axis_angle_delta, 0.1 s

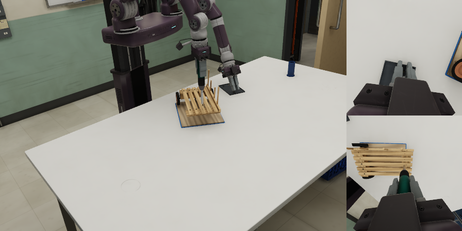R 486 -184 265, 1 2 -100, 81 -58 0, 31. L 457 198 34, 43 -26 -87, -52 -86 0, 13. Base. Camera 1249 -1344 794, -56 68 -47, 80 60 -8

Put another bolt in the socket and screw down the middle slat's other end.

right position: 0.0 0.0 0.1; gripper: 2.1
left position: 0.1 -0.1 -0.4; rotation: 0.00 0.00 1.00 1.5; gripper: 1.2
base: 0.0 0.0 0.0
